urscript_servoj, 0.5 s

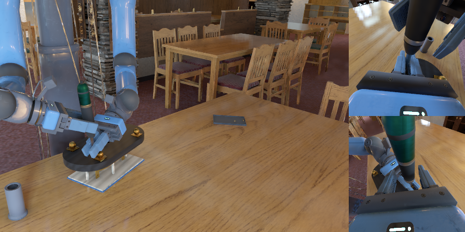R joints 15 11 90 69 -100 97, 518 -119 217, 13 91 -39, 99 -14 1, 60. L joints -26 5 84 53 -39 117, 528 -126 136, 47 -79 -39, -87 -50 -3, 14. Torso joints 724. Base. Camera 1291 -403 573, -74 55 -38, 58 81 3
servoj([0.2602, 0.1897, 1.5714, 1.2043, -1.7512, 1.6963]) # right
rq_move(94) # right
servoj([-0.4547, 0.0804, 1.4605, 0.9269, -0.6764, 2.0431]) # left
rq_move(218) # left
set_torso([0.724])
set_base([0.000, 0.000, 0.0000])

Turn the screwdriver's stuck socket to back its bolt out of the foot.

servoj([0.2616, 0.1909, 1.5685, 1.2049, -1.7521, 1.6948]) # right
servoj([-0.4575, 0.0860, 1.4513, 0.9340, -0.6730, 2.0364]) # left
rq_move(255) # left
set_base([0.000, 0.000, -0.0003])
